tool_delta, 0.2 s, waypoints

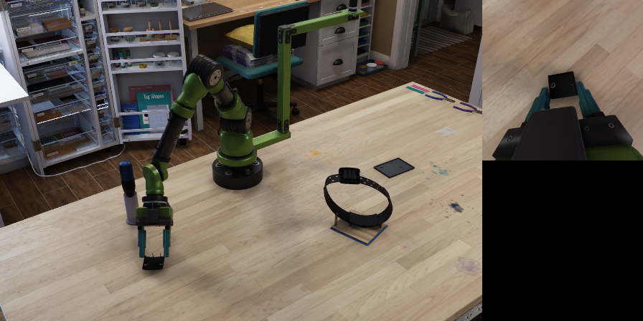R -259 965 1132, 0 74 -67, -100 -1 -1, 54. Camera 1757, -1 52 86, 100 3 0

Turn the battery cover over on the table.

R500500499500500500497
